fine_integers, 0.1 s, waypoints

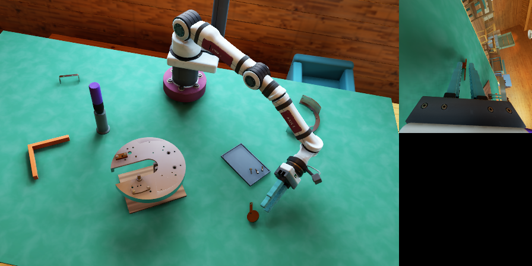R 482 353 35, 81 -47 -36, 5 -55 83, 16. Camera 1067 175 1042, -63 -6 -77, -18 98 7
48171,35347,3462,19922,5898,9813,1644

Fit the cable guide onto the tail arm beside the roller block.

49412,34661,2541,19989,5889,9783,1644
